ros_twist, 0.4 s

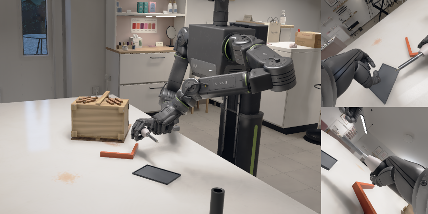R 476 83 72, 68 18 -71, 69 18 70, 0, tips 13 38 102, 17 47 104, 4 28 97, -11 39 103, -24 40 91. L 466 258 142, -1 -18 -98, -100 5 0, 4, tips 14 -28 90, 15 -51 92, 5 -37 62, -8 -34 56, -18 -33 50. Base. Camera 1152 1484 622, -47 -84 -26, -88 48 4

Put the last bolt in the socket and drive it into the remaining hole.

right_twist: {linear: {x: 0.020, y: -0.044, z: 0.059}, angular: {x: -0.20, y: -0.17, z: 0.18}}
right_gripper: {position: 0.000}
right_thumb: {thumb_x: 0.000, thumb_y: 0.000, thumb_z: 0.000}
right_index: {index_x: 0.000, index_y: 0.000, index_z: 0.000}
right_middle: {middle_x: 0.000, middle_y: 0.000, middle_z: 0.003}
right_ring: {ring_x: 0.000, ring_y: 0.000, ring_z: 0.000}
right_little: {little_x: 0.000, little_y: 0.000, little_z: 0.000}
left_twist: {linear: {x: 0.066, y: 0.152, z: 0.155}, angular: {x: 0.22, y: -0.02, z: -0.16}}
left_gripper: {position: 0.004}
left_thumb: {thumb_x: 0.000, thumb_y: 0.000, thumb_z: 0.000}
left_index: {index_x: 0.000, index_y: 0.000, index_z: 0.000}
left_middle: {middle_x: 0.000, middle_y: 0.000, middle_z: 0.000}
left_ring: {ring_x: 0.000, ring_y: 0.000, ring_z: 0.000}
left_little: {little_x: 0.000, little_y: 0.000, little_z: 0.000}
cmd_vel: {linear: {x: 0.000, y: 0.000}, angular: {z: 0.000}}
